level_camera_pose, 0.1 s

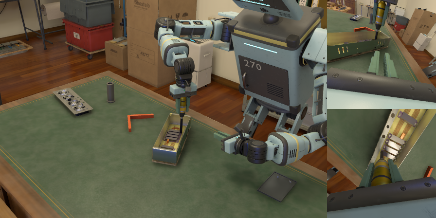R 100 773 1404, 1 100 -3, -92 0 -40, 32. L 244 803 1246, -56 18 81, 82 0 57, 12. Base. Camera 918, 1 48 88, 100 -2 0
R525693601501600497408500460032 L561701561444518581582500557012 B500500500

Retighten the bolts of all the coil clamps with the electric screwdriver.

R525695601501600497408500460000 L561701561444517581582500557012
